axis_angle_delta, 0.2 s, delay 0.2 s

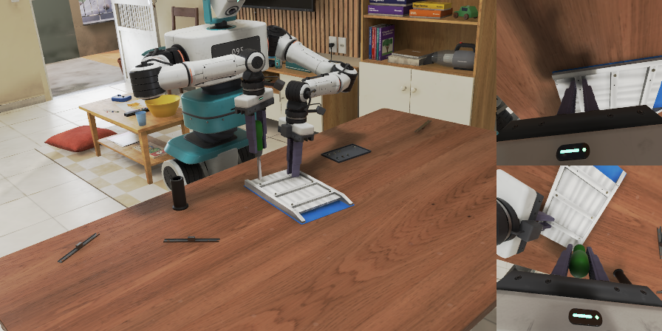R 382 -135 147, 0 0 -100, 21 -98 0, 35. L 403 -14 29, -2 -11 -99, 99 -17 0, 16. Base. Camera 1553 -1096 722, -73 57 -39, 64 77 -7

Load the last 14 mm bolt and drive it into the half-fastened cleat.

right position: 0.0 0.0 0.1; gripper: 0.0
left position: 0.0 0.1 0.0; rotation: 0.99 -0.12 -0.01 0.4; gripper: 3.0
base: 0.0 0.0 0.0
